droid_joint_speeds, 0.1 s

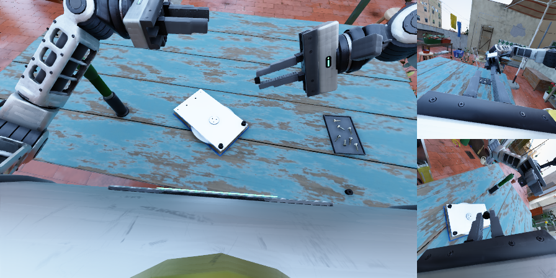R joints 77 68 -84 120 136 -44 56, 369 -94 991, -1 89 -46, 49 40 77, 15. L joints 37 39 -31 108 125 -55 123, 420 39 1071, 0 -100 0, -100 0 0, 27. Torso joints 377. Base. Head 4 64. Camera 102 4 1229, 44 3 -90, 7 -100 0

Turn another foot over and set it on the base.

[-0.11, -0.29, 0.16, -0.35, 0.88, 0.08, 0.89, 1.00, 0.00, 0.00, 0.00, 0.00, 0.00, 0.00, 0.00, 0.76, -0.001, 0.000, 0.000, 0.00, 0.00, 0.00]
